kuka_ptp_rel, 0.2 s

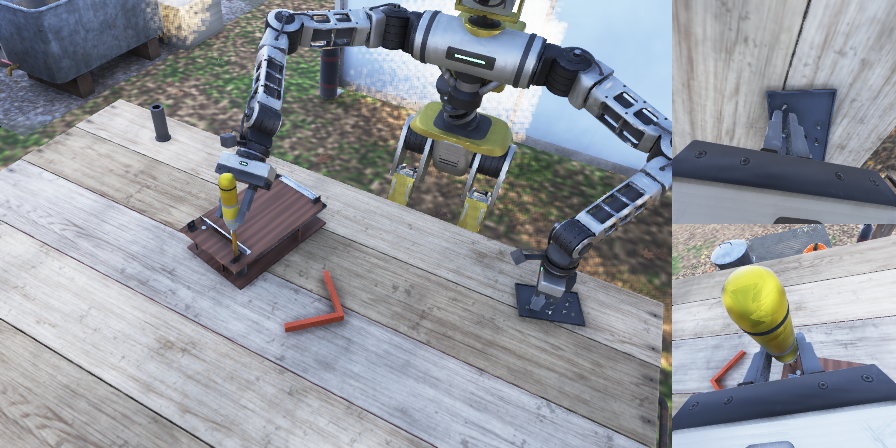R joints 97 46 -111 75 67 -32 42, 687 -303 211, 77 7 -64, 9 -100 0, 33. L joints 75 61 -98 93 -99 69 -53, 438 335 33, 0 0 -100, -100 -4 0, 7. Torso joints 400. Base. Camera 1273 182 921, -66 -28 -70, -44 90 6

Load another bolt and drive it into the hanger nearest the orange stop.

R: PTP_REL {A1 0.10, A2 0.05, A3 0.04, A4 -0.10, A5 0.34, A6 -0.04, A7 -0.38}
R: GRIP(23.7)
L: GRIP(8.7)
